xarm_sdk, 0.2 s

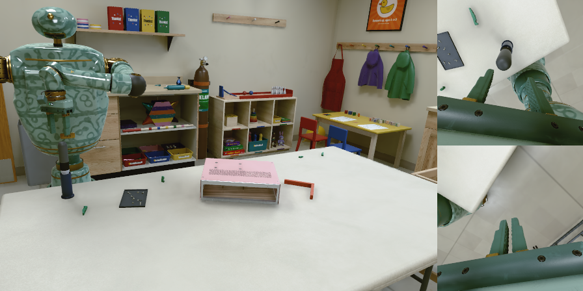R 425 -334 217, 0 0 -100, 79 -61 0, 7. L 374 -30 264, 1 0 -100, -70 -71 -1, 56. Base. Camera 1696 -29 600, -85 43 -30, 44 90 4
right.set_servo_cartesian([425.1, -334.0, 216.8, 179.9, 0.0, 52.1])
right.set_gripper_position(57)
left.set_servo_cartesian([373.8, -29.7, 263.6, -179.6, -0.1, -44.8])
left.set_gripper_position(433)
base.move(0.0, 0.0, 0.0)

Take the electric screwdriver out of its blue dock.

right.set_servo_cartesian([425.0, -334.0, 217.1, 179.8, -0.1, 52.2])
right.set_gripper_position(67)
left.set_servo_cartesian([373.7, -29.5, 263.6, -179.6, -0.1, -44.8])
base.move(0.0, -0.3, 0.0)
